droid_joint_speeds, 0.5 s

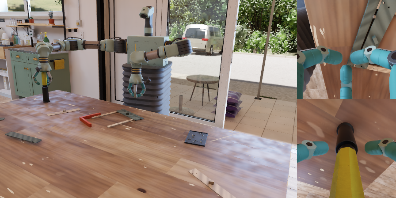R joints 94 81 -97 77 -122 102 -110, 415 -629 131, 3 -3 -100, -26 -97 2, 59, tips 0 -37 139, 32 19 139, -33 19 138. L joints 98 20 -107 113 -115 88 79, 417 45 109, 0 0 -100, 97 22 0, 14, tips 0 15 133, 13 -8 133, -13 -8 133. Torso joints 318. Base. Camera 1779 523 536, -92 -27 -29, -29 96 3

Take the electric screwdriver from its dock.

[-0.01, 0.00, 0.00, 0.00, 0.01, -0.02, 0.01, 0.59, 0.000, 0.000, 0.000, 0.000, 0.000, 0.000, 0.000, 0.000, 0.000, 0.00, 0.00, 0.00, 0.00, 0.00, 0.00, 0.00, 0.90, 0.000, 0.000, 0.000, 0.000, 0.000, 0.000, 0.000, 0.000, 0.000, 0.000, 0.000, 0.000, 0.000]
